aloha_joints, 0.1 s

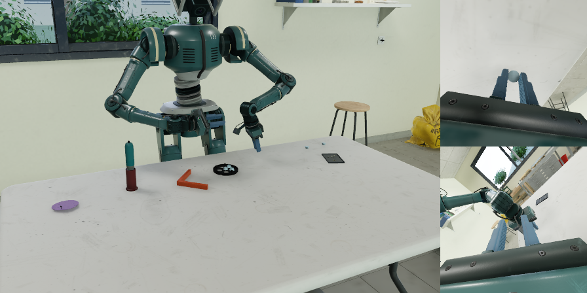R joints 21 38 -47 97 -44 50 -64, 390 -22 994, 0 100 0, 84 0 -54, 28. L joints 48 36 -86 104 -131 96 -30, 348 193 821, -6 31 -95, -98 16 11, 21. Torso joints 491. Base. Camera 1935 -759 1491, -85 40 -34, 43 90 1
[0.833, 0.636, -1.493, 1.809, -2.294, 1.679, -0.522, 0.19, 0.369, 0.671, -0.816, 1.687, -0.773, 0.880, -1.111, 0.26, 0.491, 0.000, 0.000, 0.000]

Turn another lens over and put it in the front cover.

[0.851, 0.719, -1.408, 1.839, -2.100, 1.557, -0.760, 0.16, 0.369, 0.671, -0.816, 1.687, -0.773, 0.880, -1.110, 0.26, 0.491, 0.000, 0.000, 0.000]
